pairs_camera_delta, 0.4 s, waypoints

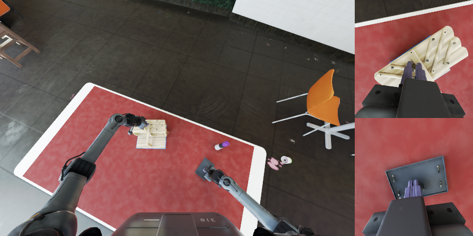R 223 420 944, -16 22 96, 68 -69 27, 2. L -245 45 929, 23 14 96, 71 65 -26, 13. Base. Head 0 69. Camera 1050, 0 -36 -93

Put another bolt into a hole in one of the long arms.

R: position x=-12 y=-93 z=-51 rotation rx=-5.1 ry=-1.6 rz=+25.1 grip=-1 | L: position x=+46 y=-10 z=-69 rotation rx=+10.8 ry=+10.3 rz=+9.1 | base forward=+0 left=+0 turn_left=+0.0 | head pan=+0.1 tilt=+0.0
